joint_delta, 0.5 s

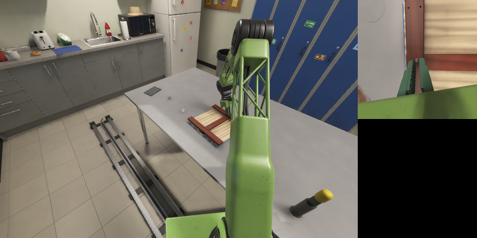R joints 14 50 96 -24 49 140, 826 -268 33, -26 -25 -93, -70 72 0, 11. Torso joints 580. Base. Head -5 42. Camera 23 187 748, 74 -7 -67, -9 -100 0

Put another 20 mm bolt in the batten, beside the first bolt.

R500488499504511493501 B500500500 E501500
